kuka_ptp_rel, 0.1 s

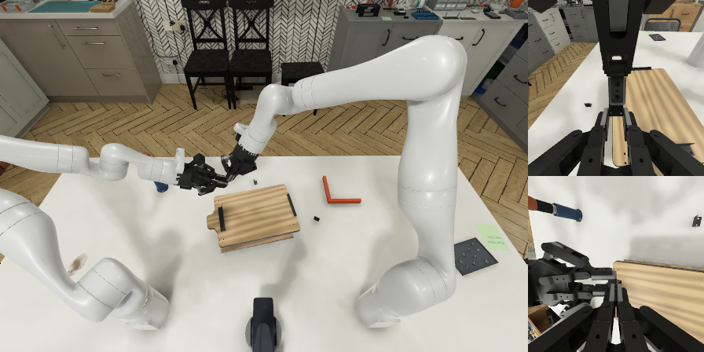R joints 18 35 -29 91 -13 42 -20, 426 103 965, -7 48 -87, 17 -85 -49, 1. L joints -58 60 -69 129 -23 15 111, 420 145 940, 17 -85 -50, -98 -18 -3, 19. Camera -84 -1 1581, 63 -1 -77, -1 -100 0

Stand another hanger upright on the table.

R: GRIP(0.0)
L: PTP_REL {A1 -0.07, A2 0.07, A3 -0.06, A4 0.04, A5 0.00, A6 -0.06, A7 0.03}
L: GRIP(33.5)
